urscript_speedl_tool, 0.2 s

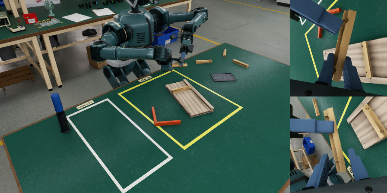R 137 575 1060, 34 64 69, 2 73 -68, 36. L 196 581 1081, -24 75 -62, 6 65 76, 18. Base. Camera 1535, -1 60 80, 100 1 0

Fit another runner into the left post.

speedl(in_tool([0.001, -0.006, -0.085, 0.00, 0.00, 0.00]), a=5) # right
rq_move(173) # right
speedl(in_tool([-0.007, 0.103, 0.010, -0.54, 0.07, -0.56]), a=5) # left
rq_move(254) # left
set_base([0.000, 0.000, 0.00])
